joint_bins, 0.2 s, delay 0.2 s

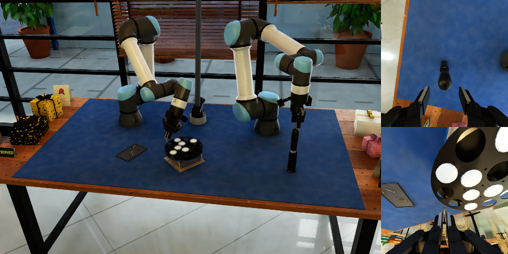R joints 43 9 122 141 121 -108, 421 -76 905, 46 -28 -84, 53 85 1, 6. L joints -37 -14 113 99 90 -112, 449 542 1036, -1 -1 -100, -97 -26 1, 55. Camera 2000 385 1867, -85 -19 -49, -19 98 -4

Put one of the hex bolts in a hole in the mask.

146 148 114 124 157 147 0 128 128 128 128 128 128 164
